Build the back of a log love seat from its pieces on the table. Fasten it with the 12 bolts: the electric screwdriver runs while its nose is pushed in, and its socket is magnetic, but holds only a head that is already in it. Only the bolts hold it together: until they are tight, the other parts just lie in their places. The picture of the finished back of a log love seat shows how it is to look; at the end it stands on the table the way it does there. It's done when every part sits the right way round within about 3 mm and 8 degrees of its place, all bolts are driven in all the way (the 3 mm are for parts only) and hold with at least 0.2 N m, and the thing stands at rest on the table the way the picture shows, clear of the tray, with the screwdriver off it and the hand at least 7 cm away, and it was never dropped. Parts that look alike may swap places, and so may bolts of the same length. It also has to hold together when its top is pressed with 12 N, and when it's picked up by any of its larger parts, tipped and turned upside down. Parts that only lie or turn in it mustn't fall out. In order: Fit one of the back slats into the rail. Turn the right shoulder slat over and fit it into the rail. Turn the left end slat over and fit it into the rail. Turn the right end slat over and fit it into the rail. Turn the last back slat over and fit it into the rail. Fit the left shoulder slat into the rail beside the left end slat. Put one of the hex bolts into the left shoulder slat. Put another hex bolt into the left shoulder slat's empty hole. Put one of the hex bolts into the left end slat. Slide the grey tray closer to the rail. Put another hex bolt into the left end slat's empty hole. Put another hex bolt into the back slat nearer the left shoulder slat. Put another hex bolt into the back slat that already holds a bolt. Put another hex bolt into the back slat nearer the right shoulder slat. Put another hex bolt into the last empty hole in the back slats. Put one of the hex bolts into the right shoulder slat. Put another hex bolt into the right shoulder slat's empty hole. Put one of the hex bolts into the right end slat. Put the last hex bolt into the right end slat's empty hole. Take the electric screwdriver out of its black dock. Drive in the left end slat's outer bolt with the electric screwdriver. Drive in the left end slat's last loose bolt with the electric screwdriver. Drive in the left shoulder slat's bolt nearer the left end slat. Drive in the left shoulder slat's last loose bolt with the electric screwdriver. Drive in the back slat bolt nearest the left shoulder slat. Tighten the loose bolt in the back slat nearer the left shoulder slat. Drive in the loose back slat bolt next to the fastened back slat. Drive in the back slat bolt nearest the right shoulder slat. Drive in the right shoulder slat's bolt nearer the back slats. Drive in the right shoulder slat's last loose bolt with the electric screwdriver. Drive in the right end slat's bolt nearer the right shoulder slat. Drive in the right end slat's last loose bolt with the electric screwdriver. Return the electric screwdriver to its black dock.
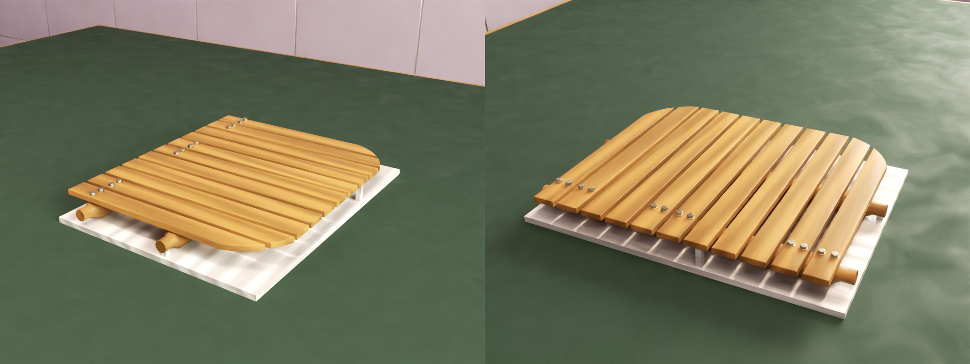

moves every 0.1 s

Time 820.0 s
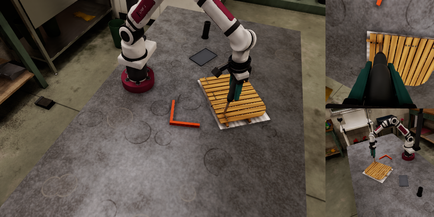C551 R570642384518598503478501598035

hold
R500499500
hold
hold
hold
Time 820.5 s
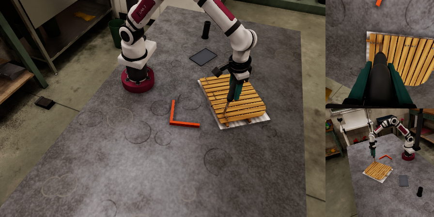C551 R570642384518598503478501598035

hold
hold
hold
R500498500
R500495500
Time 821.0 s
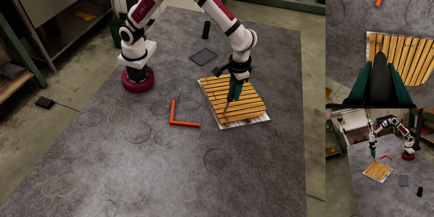C551 R570642384517598503478501598035

R500491500
R500488500
R500487500
R500488500
R501490500501501500500
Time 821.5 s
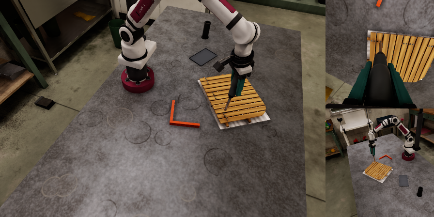C551 R570636384518598503478501598035

R501492501
hold
hold
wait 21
R500500499
R500503499
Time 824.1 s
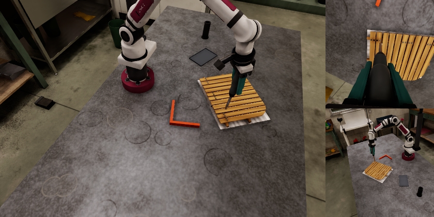C551 R570635385518598504479500598035

R500506499
R499510499
R499512499
R499510499
R499507499
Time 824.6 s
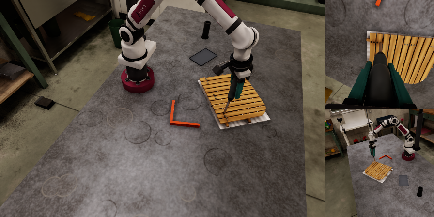C551 R570640384518598504479500598035

R500504500
R500503500
R499502500
R499501500
R500501500
